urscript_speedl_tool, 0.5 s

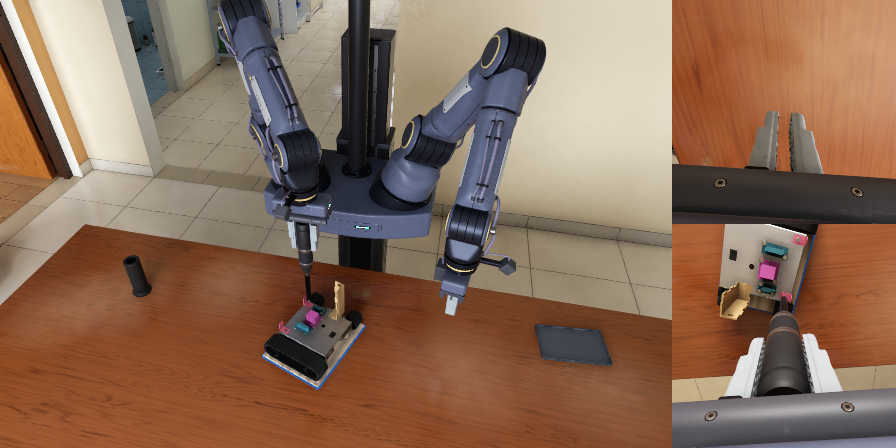R -76 670 776, 0 100 0, -97 0 24, 32. L 236 783 695, 0 100 1, -40 0 -92, 9. Base. Camera 915, -1 62 78, 100 1 0

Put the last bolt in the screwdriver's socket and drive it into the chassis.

speedl(in_tool([0.000, 0.000, 0.010, 0.00, 0.00, 0.00]), a=5) # right
rq_move(255) # right
speedl(in_tool([0.000, 0.000, 0.000, 0.00, 0.00, 0.00]), a=5) # left
rq_move(233) # left
set_base([0.000, 0.000, 0.000])
